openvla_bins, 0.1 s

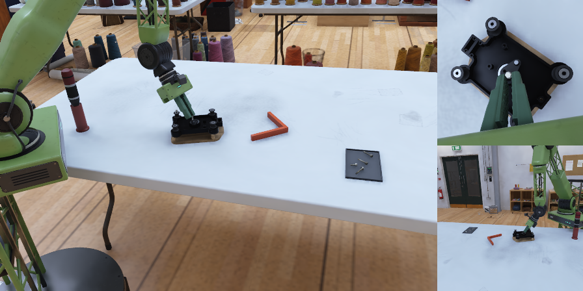R -91 -91 1305, 48 86 17, -60 46 -65, 8. Base. Camera 653, -7 -85 -52

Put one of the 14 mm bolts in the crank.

128 128 129 128 128 128 0 128 128 128
